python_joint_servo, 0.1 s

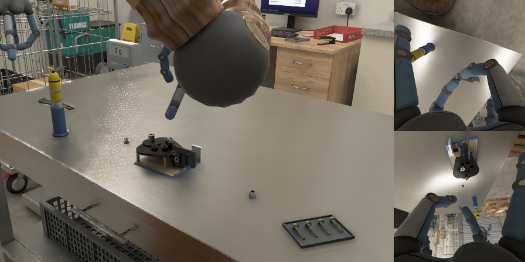R joints 67 40 -91 110 66 -81 -88, 584 -100 221, 3 56 -83, -60 67 43, 24, tips 0 -22 179, 146 0 158, 0 22 179, -146 0 158. L joints 95 64 -105 122 60 -91 0, 468 459 235, 1 -1 -100, -86 50 -1, 13, tips 0 17 162, 135 0 167, 0 -16 162, -134 0 167. Torso joints 513. Base. Camera -150 -767 488, 71 59 -37, 64 -77 1
right.servo_j([1.161, 0.690, -1.593, 1.917, 1.159, -1.418, -1.531])
right.gripper.move(0.024)
right.move_thumb(0.000, -0.022, 0.179)
right.move_index(0.146, 0.000, 0.158)
right.move_middle(0.000, 0.022, 0.179)
right.move_ring(-0.146, 0.000, 0.158)
left.servo_j([1.653, 1.112, -1.833, 2.133, 1.053, -1.594, 0.002])
left.gripper.move(0.013)
left.move_thumb(0.000, 0.017, 0.162)
left.move_index(0.135, 0.000, 0.167)
left.move_middle(0.000, -0.016, 0.162)
left.move_ring(-0.134, 0.000, 0.167)
torso.move(0.513)
base.move(0.000, 0.000, 0.000)

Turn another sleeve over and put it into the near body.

right.servo_j([1.196, 0.664, -1.566, 1.912, 1.239, -1.396, -1.604])
right.move_thumb(0.000, -0.021, 0.179)
right.move_index(0.145, 0.000, 0.158)
right.move_ring(-0.146, 0.000, 0.157)
left.servo_j([1.646, 1.090, -1.751, 2.140, 1.190, -1.600, -0.029])
left.gripper.move(0.011)
left.move_thumb(0.000, 0.016, 0.162)
left.move_index(0.134, 0.000, 0.167)
left.move_middle(0.000, -0.015, 0.161)
